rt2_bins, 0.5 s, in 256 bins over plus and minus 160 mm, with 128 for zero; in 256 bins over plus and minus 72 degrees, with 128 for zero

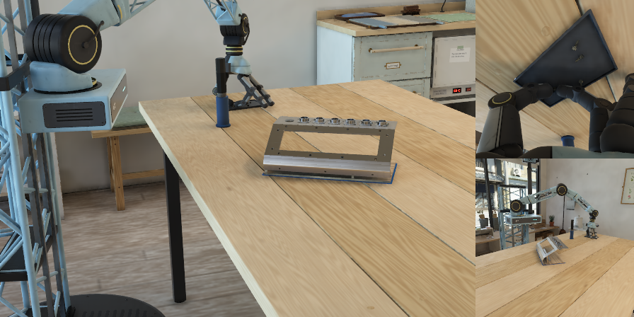R 482 707 7, -4 -12 -99, 91 -42 1, 6, tips 0 -16 158, 30 125 156, 0 13 160, -30 125 157. Camera 408 -1680 579, 3 95 -31, 100 -4 -3

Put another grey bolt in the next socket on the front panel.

0 128 127 129 128 128 128 255 128 132 128 128 128 128 128 124 128 128 128 128
